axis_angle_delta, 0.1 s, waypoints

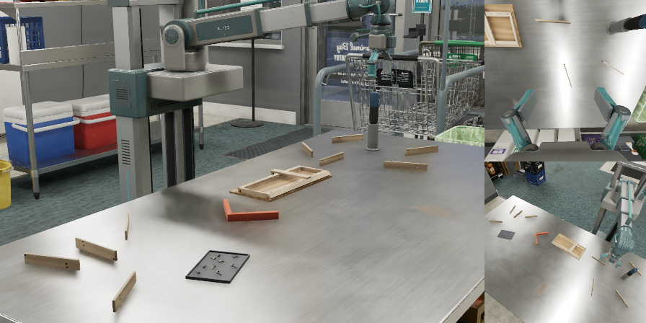R 748 141 299, 0 0 -100, 0 100 0, 96. Base. Camera 1688 -1865 578, -58 78 -25, 80 59 -1

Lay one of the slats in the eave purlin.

position: 0.2 1.4 -1.0; rotation: 0.00 0.00 -1.00 8.2
